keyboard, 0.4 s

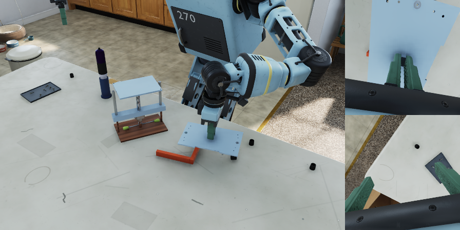R -505 507 1472, 2 99 -10, 31 -10 -95, 110. L 116 653 804, 0 100 1, -32 1 -95, 8. Base. Camera 762, -1 58 81, 100 1 0

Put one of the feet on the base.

R> f77 s11 i1 e3 l2 L> x8
